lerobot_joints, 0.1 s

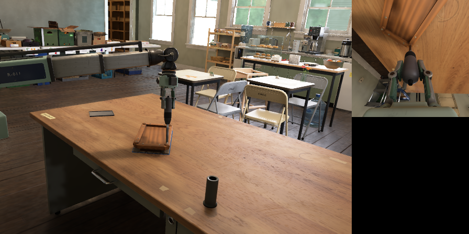R joints 24 97 175 175 -15 -100 76, 749 -373 213, -16 -21 -96, 97 -23 -11, 34. Torso joints 610. Base. Camera -147 -1303 578, 68 66 -31, 71 -70 6
{"j1.pos": 23.8, "j2.pos": 96.5, "j3.pos": 175.2, "j4.pos": 175.2, "j5.pos": -15.3, "j6.pos": -100.1, "j7.pos": 76.2, "grip.pos": 36, "t1.pos": 610.0, "forward.pos": 0.0, "left.pos": 0.0, "turn_left.pos": 0.0}

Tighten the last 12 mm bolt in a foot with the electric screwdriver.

{"j1.pos": 25.5, "j2.pos": 96.9, "j3.pos": 173.2, "j4.pos": 173.2, "j5.pos": -11.9, "j6.pos": -99.6, "j7.pos": 81.6, "grip.pos": 25, "t1.pos": 609.9, "forward.pos": 0.0, "left.pos": 0.0, "turn_left.pos": 0.0}
